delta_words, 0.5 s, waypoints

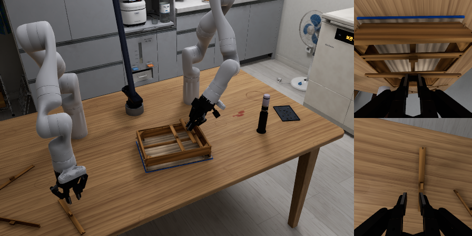R -386 868 823, 0 100 0, -78 0 -63, 26. L 54 830 1216, -55 81 -20, 28 -4 -96, 17. Camera 955, -1 55 84, 100 1 0

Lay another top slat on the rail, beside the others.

R left 17 down 25 near 18 tipaway 0 L left 7 down 17 near 6 tipaway 0 close 17
